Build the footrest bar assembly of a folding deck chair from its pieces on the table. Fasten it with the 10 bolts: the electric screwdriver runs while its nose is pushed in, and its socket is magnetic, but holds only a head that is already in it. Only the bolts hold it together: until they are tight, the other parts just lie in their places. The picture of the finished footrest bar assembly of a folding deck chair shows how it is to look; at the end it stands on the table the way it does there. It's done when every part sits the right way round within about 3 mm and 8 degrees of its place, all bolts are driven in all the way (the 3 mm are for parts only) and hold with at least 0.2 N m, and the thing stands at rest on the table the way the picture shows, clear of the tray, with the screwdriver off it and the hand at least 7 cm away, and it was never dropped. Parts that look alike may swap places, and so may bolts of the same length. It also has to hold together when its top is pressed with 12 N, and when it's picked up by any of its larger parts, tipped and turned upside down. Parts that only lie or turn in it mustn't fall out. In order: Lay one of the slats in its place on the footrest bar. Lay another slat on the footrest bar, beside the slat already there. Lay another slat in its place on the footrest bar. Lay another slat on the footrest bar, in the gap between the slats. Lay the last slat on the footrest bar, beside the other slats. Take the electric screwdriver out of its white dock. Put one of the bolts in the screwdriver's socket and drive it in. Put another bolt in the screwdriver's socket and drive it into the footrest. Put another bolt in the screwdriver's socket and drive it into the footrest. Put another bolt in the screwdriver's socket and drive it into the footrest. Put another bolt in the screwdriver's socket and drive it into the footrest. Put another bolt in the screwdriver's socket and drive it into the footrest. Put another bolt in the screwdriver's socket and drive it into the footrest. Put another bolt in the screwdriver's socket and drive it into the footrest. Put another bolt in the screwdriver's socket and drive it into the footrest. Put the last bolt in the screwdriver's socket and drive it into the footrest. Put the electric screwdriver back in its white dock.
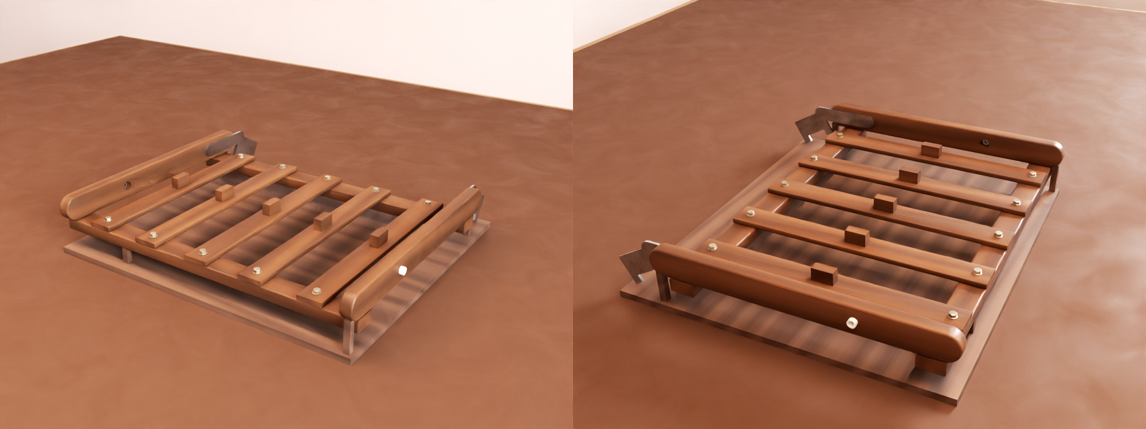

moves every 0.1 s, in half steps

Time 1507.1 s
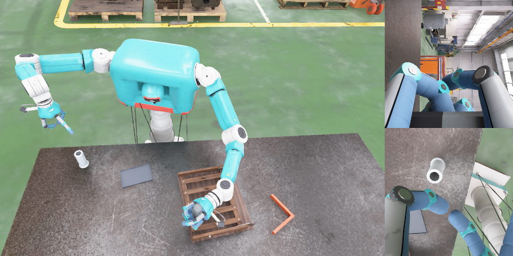C549 R364711430500600499553501585006t500490611i596500609m500509611r404500609e324678488 L502729331424499435547430446000t500499613i505500576m500490575r492500575e560730436

Lt504499500i516497442m505488443r487495442
Lt504499500i515497441m505488443r487495442
Lt504499500i516497442m505488443r487495442
Lt504499499i515497441m505488443r487495442
Lt504499499i516497442m505488443r487495442
Lt504499499i515497441m505488443r487495442
Lt504500500i516497442m505488443r487495442
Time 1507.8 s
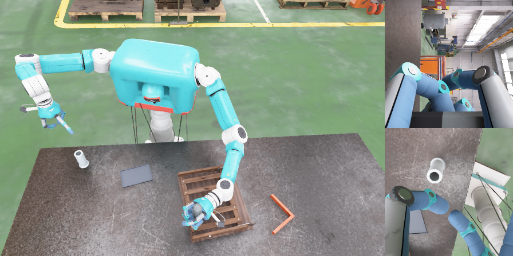C549 R364711430500600499553501585006t500490611i596500609m500509611r404500609e324678488 L502729331424499435547430446000t500500613i505500576m500490575r492500575e560730436

Lt504500500i515497441m505488443r487495442
Lt504500500i516497442m505488443r487495442
Lt504499500i515497441m505488443r487495442
Lt504499500i516497442m505488443r487495442
Lt504499499i515497441m505488443r487495442
Lt504499499i516497442m505488443r487495442
Lt504499499i515497441m505488443r487495442
Lt504499500i516497442m505488443r487495442
Lt504499500i515497441m505488443r487495442
Lt504499500i516497442m505488443r487495442
Lt504499499i515497441m505488443r487495442
Lt504499499i516497442m505488443r487495442
Lt504499499i515497441m505488443r487495442
Lt504499500i516497442m505488443r487495442
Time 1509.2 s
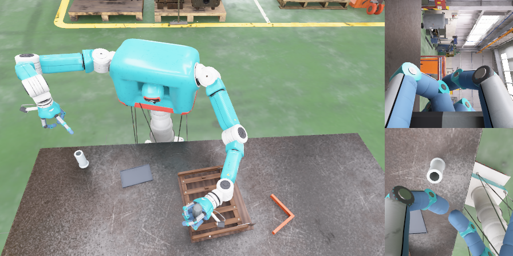C549 R364711430500600499553501585006t500490611i596500609m500509611r404500609e324678488 L502729331424499435547430446000t500499613i505500576m500490575r492500575e560730436

Lt504499500i515497441m505488443r487495442
Lt504499500i516497442m505488443r487495442
Lt504499499i515497441m505488443r487495442
Lt504499499i516497442m505488443r487495442
Lt504499499i515497441m505488443r487495442
Lt504499500i516497442m505488443r487495442
Lt504500500i515497441m505488443r487495442
Lt504500500i516497442m505488443r487495442
Lt504499500i515497441m505488443r487495442
Lt504499499i516497442m505488443r487495442
Lt504499499i515497441m505488443r487495442
Lt504499499i516497442m505488443r487495442
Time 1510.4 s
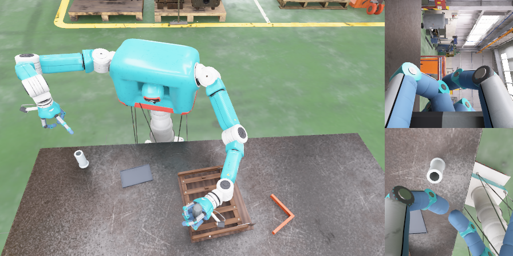C549 R364711430500600499553501585006t500490611i596500609m500509611r404500609e324678488 L502729331424499435547430446000t500499613i505500576m500490575r492500575e560730436

Lt504499500i515497441m505488443r487495442
Lt504499500i516497442m505488443r487495442
Lt504499500i515497441m505488443r487495442
Lt504499499i516497442m505488443r487495442
Lt504499499i515497441m505488443r487495442
L498496501t504499499i516497442m505488443r487495442
L497496502t504499500i515497441m505488443r487495442
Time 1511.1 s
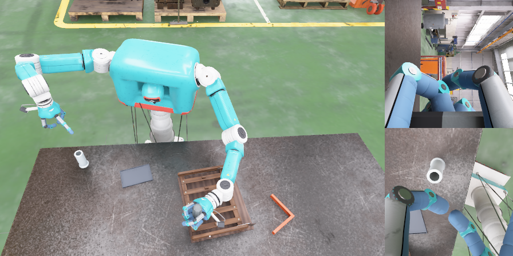C549 R364711430500600499553501585006t500490611i596500609m500509611r404500609e324678488 L502729331424499435547430446000t500499613i505500576m500490575r492500575e560730436

L495496503t504499500i516497442m505488443r487495442
Lt504499500i515497441m505488443r487495442
L498498501t504499499i516497442m505488443r487495442
L498498501t504499499i515497441m505488443r487495442
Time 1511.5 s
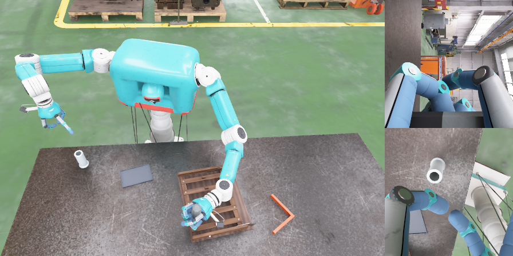C549 R364711430500600499553501585006t500490611i596500609m500509611r404500609e324678488 L501729331424499435547430446000t500499613i505500576m500490575r492500575e560730436

R500498503 L500498503t504500500i516497442m505488443r487495442
L501500504t504500500i515497441m505488443r487495442
Lt504500500i516497442m505488443r487495442
L501500502t504499500i515497441m505488443r487495442
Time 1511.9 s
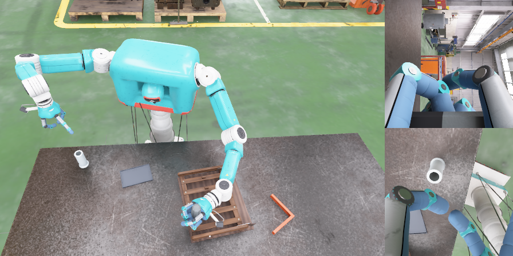C549 R363711430500600499553501585006t500490611i596500609m500509611r404500609e324678488 L501730331424499435547430446000t500500613i505500576m500490575r492500575e560731436

L500502500t504499499i516497442m505488443r487495442
L500496503t504499499i515497441m505488443r487495442
L501494502t504499499i516497442m505488443r487495442
Lt504499500i515497441m505488443r487495442
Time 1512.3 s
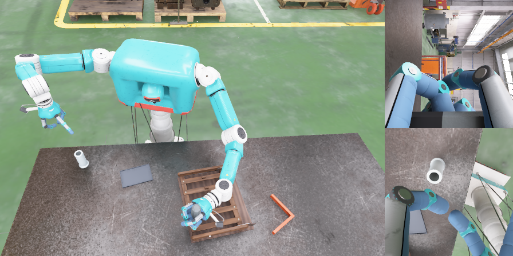C549 R363711430500600499553501585006t500490611i596500609m500509611r404500609e324678488 L501730331424500435546430446000t500499613i505500576m500490575r492500575e560731436

Lt504499500i516497442m505488443r487495442
Lt504499500i515497441m505488443r487495442
Lt504499499i516497442m505488443r487495442
Lt504499499i515497441m505488443r487495442
Lt504499499i516497442m505488443r487495442
Lt504499500i515497441m505488443r487495442
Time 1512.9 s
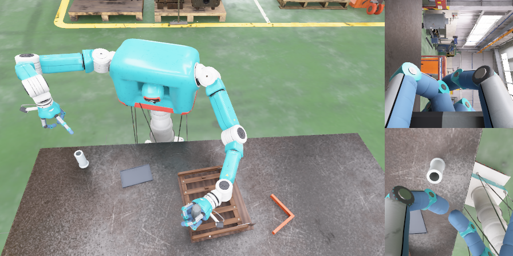C549 R363711430500600499553501585006t500490611i596500609m500509611r404500609e324678488 L501730331424499435547430446000t500499613i505500576m500490575r492500575e560731436

Lt504499500i516497442m505488443r487495442
Lt504499500i515497441m505488443r487495442
Lt504499499i516497442m505488443r487495442
L500496503t504499499i515497441m505488443r487495442
Lt504499499i516497442m505488443r487495442
Lt504499500i515497441m505488443r487495442
Lt504499500i516497442m505488443r487495442
Lt504499500i515497441m505488443r487495442
Lt504499499i516497442m505488443r487495442
Lt504499499i515497441m505488443r487495442
Lt504500499i516497442m505488443r487495442
Lt504500500i515497441m505488443r487495442
Lt504500500i516497442m505488443r487495442
Lt504499500i515497441m505488443r487495442
Lt504499500i516497442m505488443r487495442
Lt504499499i515497441m505488443r487495442
Lt504499499i516497442m505488443r487495442
Lt504499499i515497441m505488443r487495442
Lt504499500i516497442m505488443r487495442
Lt504499500i515497441m505488443r487495442
Lt504499500i516497442m505488443r487495442
Lt504499499i515497441m505488443r487495442
Lt504499499i516497442m505488443r487495442
L500496500t504499499i515497441m505488443r487495442
Lt504499500i516497442m505488443r487495442
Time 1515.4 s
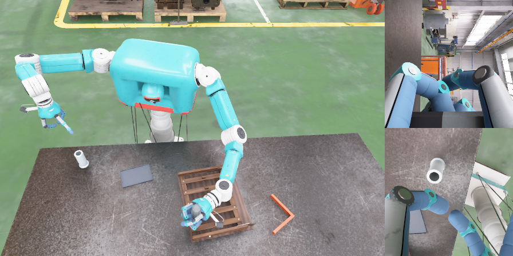C549 R363711430500600499553501585006t500490611i596500609m500509611r404500609e324678488 L501730331424500435547430446000t500499613i505500576m500490575r492500575e560731436

L503496500t504499500i515497441m505488443r487495442
L504494502t504499500i516497442m505488443r487495442
L505494504t504499499i515497441m505488443r487495442
L504496502t504499499i516497442m505488443r487495442
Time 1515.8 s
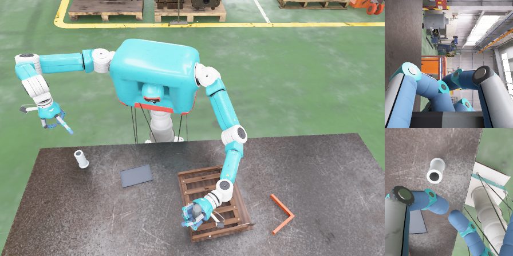C549 R363711430500600499553501585006t500490611i596500609m500509611r404500609e324678488 L502730331424500435547430446000t500499613i505500576m500490575r492500575e560731436

Lt504499499i515497441m505488443r487495442
L498496501t504499500i516497442m505488443r487495442
L497494500t504499500i515497441m505488443r487495442
L496494501t504499500i516497442m505488443r487495442
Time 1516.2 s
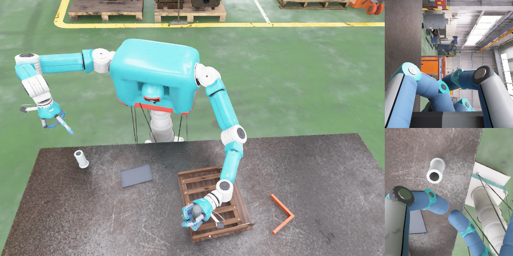C549 R364711430500600499553501585006t500490611i596500609m500509611r404500609e324678488 L502730331424499435547430446000t500499613i505500576m500490575r492500575e559731436

L497496502t504499499i515497441m505488443r487495442
L498498504t504499499i516497442m505488443r487495442
Lt504499499i515497441m505488443r487495442
L501496504t504499500i516497442m505488443r487495442
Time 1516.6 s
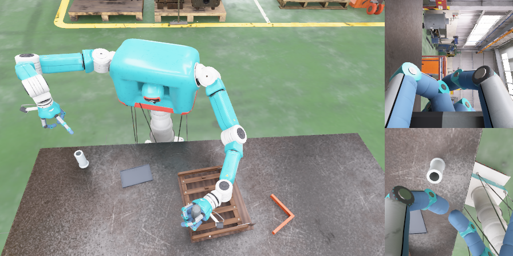C549 R363711430500600499553501585006t500490611i596500609m500509611r404500609e324678488 L501730331424500435546430446000t500499613i505500576m500490575r492500575e559731436

L503496505t504499500i515497441m505488443r487495442
Lt504499500i516497442m505488443r487495442
L504496502t504499499i515497441m505488443r487495442
Lt504499499i516497442m505488443r487495442
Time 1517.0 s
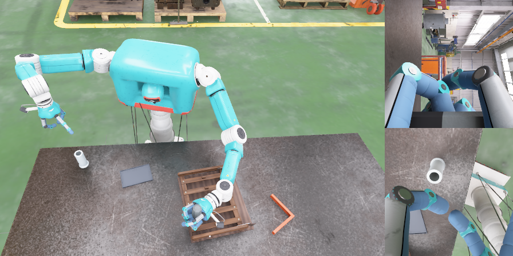C549 R363711430500600499553501585006t500490611i596500609m500509611r404500609e324678488 L502730331424499435547430446000t500499613i505500576m500490575r492500575e560731437

L498498501t504499499i515497441m505488443r487495442
Lt504500500i516497442m505488443r487495442
L498496501t504500500i515497441m505488443r487495442
L500496500t504500500i516497442m505488443r487495442
Lt504499500i515497441m505488443r487495442
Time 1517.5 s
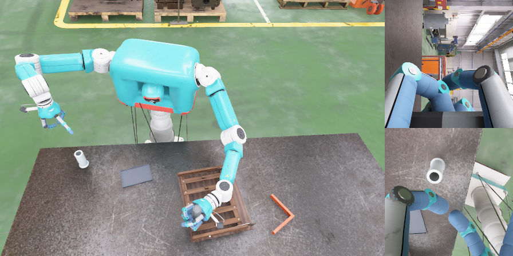C549 R363711430500600499553501585006t500490611i596500609m500509611r404500609e324678488 L502731331424500435546430446000t500500613i505500576m500490575r492500575e559731436

Lt504499500i516497442m505488443r487495442
Lt504499499i515497441m505488443r487495442
Lt504499499i516497442m505488443r487495442
Lt504499499i515497441m505488443r487495442
Lt504499500i516497442m505488443r487495442
Lt504499500i515497441m505488443r487495442
Lt504499500i516497442m505488443r487495442
Lt504499499i515497441m505488443r487495442
Lt504499499i516497442m505488443r487495442
Lt504499499i515497441m505488443r487495442
Lt504499500i516497442m505488443r487495442
Lt504499500i515497441m505488443r487495442
Lt504499500i516497442m505488443r487495442
Lt504499499i515497441m505488443r487495442
Lt504499499i516497442m505488443r487495442
Lt504499499i515497441m505488443r487495442
Lt504499500i516497442m505488443r487495442
Lt504499500i515497441m505488443r487495442
Lt504499500i516497442m505488443r487495442
Lt504499499i515497441m505488443r487495442
Lt504499499i516497442m505488443r487495442
Lt504499499i515497441m505488443r487495442
Lt504499500i516497442m505488443r487495442
Lt504499500i515497441m505488443r487495442
Lt504499500i516497442m505488443r487495442
Lt504499499i515497441m505488443r487495442
Lt504499499i516497442m505488443r487495442
L500498503t504499499i515497441m505488443r487495442
L500502503t504500500i516497442m505488443r487495442
L500504503t504500500i515497441m505488443r487495442
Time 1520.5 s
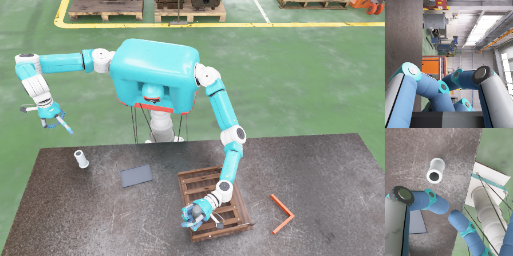C549 R363711430500600499553501585006t500490611i596500609m500509611r404500609e324678488 L502731331424500435546430446000t500499613i505500576m500490575r492500575e559731436

L498508501t504499500i516497442m505488443r487495442
L500508500t504499500i515497441m505488443r487495442
Lt504499499i516497442m505488443r487495442
Lt504499499i515497441m505488443r487495442
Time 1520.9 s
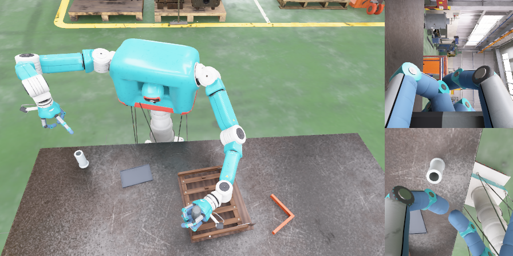C549 R363711430500600499553501585006t500490611i596500609m500509611r404500609e324678488 L501732331424500435546430446000t500500613i505500576m500490575r492500575e559731436

L501506502t504499499i516497442m505488443r487495442
Lt504499500i515497441m505488443r487495442
Lt504499500i516497442m505488443r487495442
Lt504499500i515497441m505488443r487495442
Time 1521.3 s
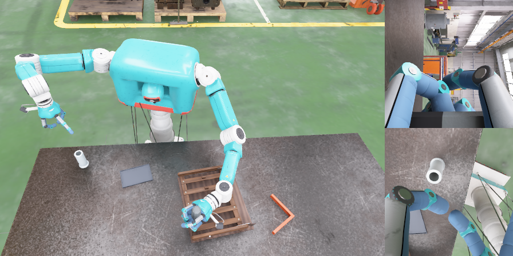C549 R363711430500600499553501585006t500490611i596500609m500509611r404500609e324678488 L501732331424500435546430446000t500500613i505500576m500490575r492500575e559731436

Lt504499499i516497442m505488443r487495442
Lt504499499i515497441m505488443r487495442
Lt504499499i516497442m505488443r487495442
L501506504t504499500i515497441m505488443r487495442
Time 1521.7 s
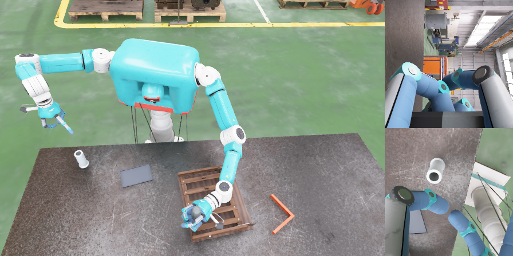C549 R363711430500600499553501585006t500490611i596500609m500509611r404500609e324678488 L502732331424500435546430446000t500499613i505500576m500490575r492500575e559731436

Lt504499500i516497442m505488443r487495442
Lt504499500i515497441m505488443r487495442
L501506502t504499499i516497442m505488443r487495442
Lt504499499i515497441m505488443r487495442
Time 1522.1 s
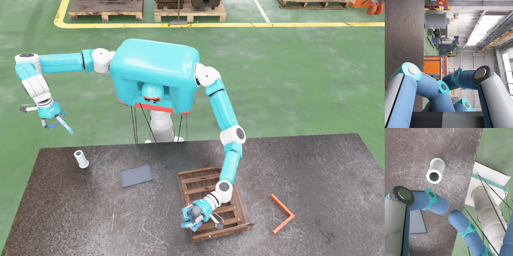C549 R363711430500600499553501585006t500490611i596500609m500509611r404500609e324678488 L501732331424500435546429446000t500500613i505500576m500490575r492500575e559732436

Lt504499499i516497442m505488443r487495442
Lt504499500i515497441m505488443r487495442
Lt504499500i516497442m505488443r487495442
Lt504499500i515497441m505488443r487495442
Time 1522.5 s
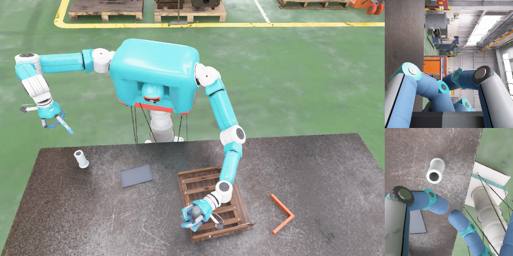C549 R363711430500600499553501585006t500490611i596500609m500509611r404500609e324678488 L501732331424500435546429446000t500499613i505500576m500490575r492500575e559732436

L501506502t504499499i516497442m505488443r487495442
Lt504499499i515497441m505488443r487495442
Lt504499499i516497442m505488443r487495442
Lt504499500i515497441m505488443r487495442
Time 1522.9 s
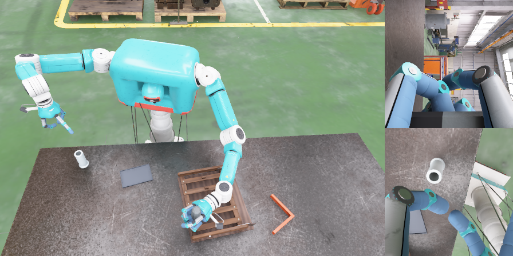C549 R363711430500600499553501585006t500490611i596500609m500509611r404500609e324678488 L501733331424500435546430446000t500499613i505500576m500490575r492500575e558732436

Lt504499500i516497442m505488443r487495442
Lt504499500i515497441m505488443r487495442
L502506503t504499499i516497442m505488443r487495442
Lt504499499i515497441m505488443r487495442
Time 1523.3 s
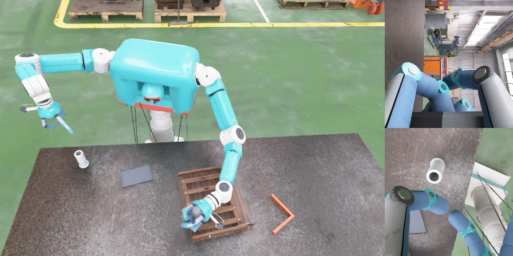C549 R363711430500600499553501585006t500490611i596500609m500509611r404500609e324678488 L502733331424500435546430446000t500500614i505500576m500490575r492500575e558732436

Lt504499499i516497442m505488443r487495442
L501506502t504499500i515497441m505488443r487495442
Lt504499500i516497442m505488443r487495442
Lt504499500i515497441m505488443r487495442
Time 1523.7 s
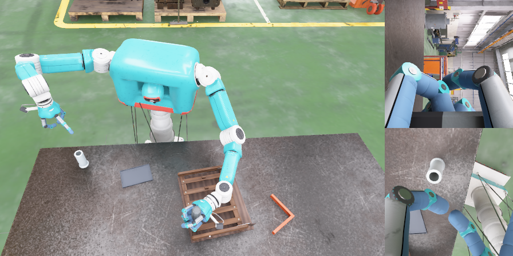C549 R363711430500600499553501585006t500490611i596500609m500509611r404500609e324678488 L502733331424500435546430446000t500500613i505500576m500490575r492500575e558732436

Lt504499499i516497442m505488443r487495442
Lt504499499i515497441m505488443r487495442
Lt504499499i516497442m505488443r487495442
L500506503t504499500i515497441m505488443r487495442
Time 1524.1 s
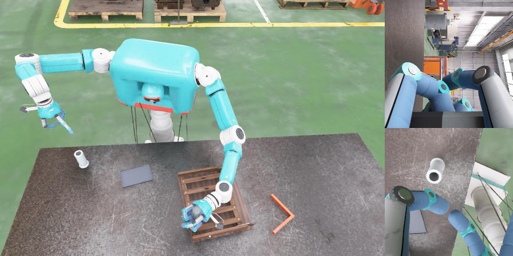C549 R363711430500600499553501585006t500490611i596500609m500509611r404500609e324678488 L502733331424500434546430446000t500499613i505500576m500490575r492500575e558732436

Lt504499500i516497442m505488443r487495442
Lt504499500i515497441m505488443r487495442
Lt504499499i516497442m505488443r487495442
Lt504499499i515497441m505488443r487495442
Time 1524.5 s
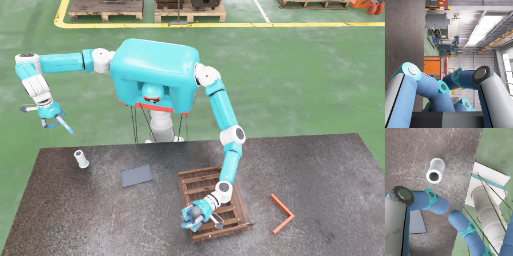C549 R363711430500600499553501585006t500490611i596500609m500509611r404500609e324678488 L501733331424501435546429446000t500500614i505500576m500490575r492500575e558732436

Lt504499499i516497442m505488443r487495442
Lt504499500i515497441m505488443r487495442
Lt504499500i516497442m505488443r487495442
Lt504499500i515497441m505488443r487495442
Lt504499499i516497442m505488443r487495442
Lt504499499i515497441m505488443r487495442
Lt504499499i516497442m505488443r487495442
Lt504499500i515497441m505488443r487495442
Lt504499500i516497442m505488443r487495442
Lt504499500i515497441m505488443r487495442
Lt504499499i516497442m505488443r487495442
Lt504499499i515497441m505488443r487495442
Lt504499499i516497442m505488443r487495442
Lt504499500i515497441m505488443r487495442
Lt504500500i516497442m505488443r487495442
Lt504499500i515497441m505488443r487495442
Lt504499499i516497442m505488443r487495442
Lt504499499i515497441m505488443r487495442
Lt504499499i516497442m505488443r487495442
Lt504499499i515497441m505488443r487495442
Lt504499500i516497442m505488443r487495442
Lt504499500i515497441m505488443r487495442
Lt504499500i516497442m505488443r487495442
Lt504499499i515497441m505488443r487495442
Lt504499499i516497442m505488443r487495442
Lt504499499i515497441m505488443r487495442
Lt504499500i516497442m505488443r487495442
Lt504499500i515497441m505488443r487495442
Lt504499499i516497442m505488443r487495442
L501502502t504499499i515497441m505488443r487495442
L502498503500500503500t504499499i516497442m505488443r487495442
L506494501500500507500t504499500i515497441m505488443r487495442
L513494498501500512500t504499500i516497442m505488443r487495442
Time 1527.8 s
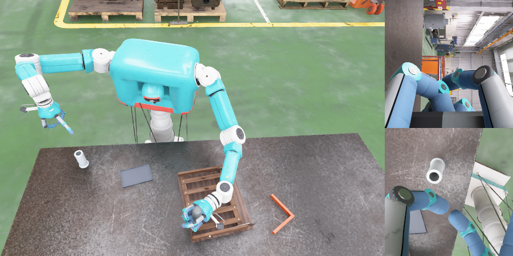C549 R363711430500600499553501585006t500490611i596500609m500509611r404500609e324678488 L502732331424499435548431446000t500500613i505500576m500490575r492500575e558732436

L518496495503500515500t504499500i515497441m505488443r487495442
L521496492505500518500t504499499i516497442m505488443r487495442
L521496492507500520500t504499499i515497441m505488443r487495442
L523496494505500518500t504499499i516497442m505488443r487495442
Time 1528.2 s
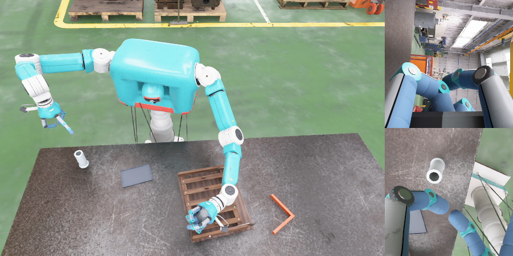C549 R363711430500600499553501585006t500490611i596500609m500509611r404500609e324678488 L507731329425492434556440443000t500499613i505500576m500490575r492500575e557732436

L523496494505500518500t504499499i515497441m505488443r487495442
L524498493505500518500t504499500i516497442m505488443r487495442
L524498493505500518500t504499500i515497441m505488443r487495442
L520494493505500518500t504499500i516497442m505488443r487495442
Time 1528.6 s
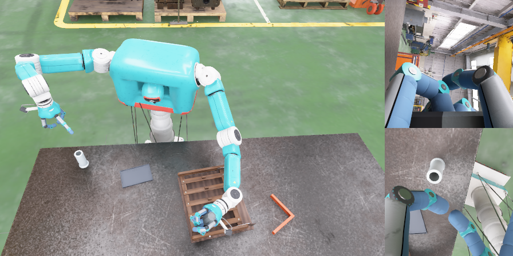C549 R363711430500600499553501585006t500490611i596500609m500509611r404500609e324678488 L512731327427486434564451440000t500500613i505500576m500490575r492500575e554732435

L515482497502500513500t504499499i515497441m505488443r487495442
L507468500500500507500t504499499i516497442m505488443r487495442
L504454502t504499499i515497441m505488443r487495442
L500458503t504499499i516497442m505488443r487495442
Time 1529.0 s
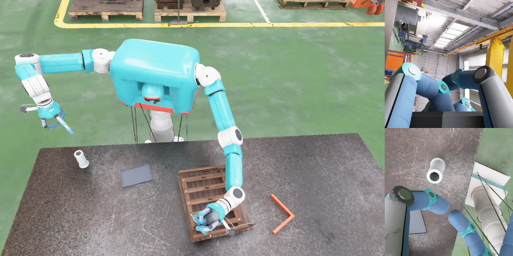C549 R364711430500600499553501585006t500490611i596500609m500509611r404500609e324678488 L514726327427482434566455440000t500499613i505500576m500490575r492500575e555731435

Lt504499500i515497441m505488443r487495442
Lt504499500i516497442m505488443r487495442
L501496502t504499500i515497441m505488443r487495442
Lt504499499i516497442m505488443r487495442
